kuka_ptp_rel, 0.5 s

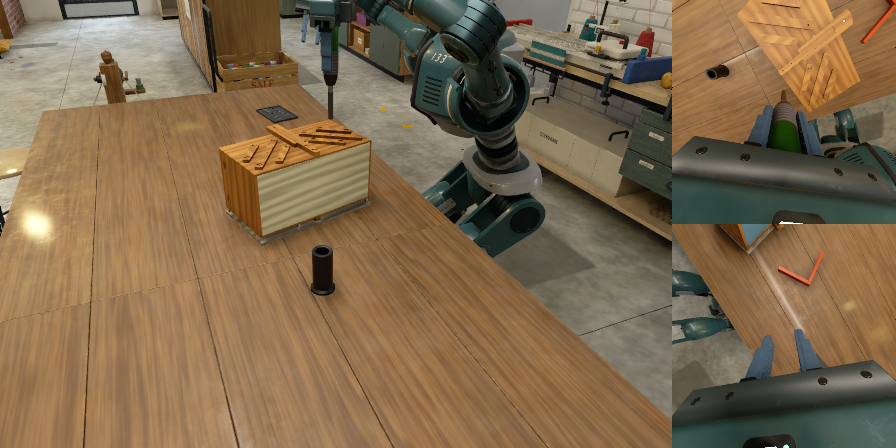R joints 119 67 -84 103 -60 95 -43, 414 -263 1061, 18 39 -90, 98 -7 17, 30. L joints 144 46 -111 86 -54 112 21, 410 270 1126, 0 0 -100, -34 -94 0, 31. Torso joints 254. Base. Camera 505 1259 1373, -9 -84 -53, -99 11 0

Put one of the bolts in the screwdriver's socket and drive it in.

R: PTP_REL {A1 -0.01, A2 -0.09, A3 -0.02, A4 -0.04, A5 -0.02, A6 -0.01, A7 0.03}
L: PTP_REL {A1 -0.05, A2 0.03, A3 -0.02, A4 -0.05, A5 -0.03, A6 -0.01, A7 -0.08}
L: GRIP(1.5)
SET_base({forward -0.4, left -41.6, turn_left 0.00})
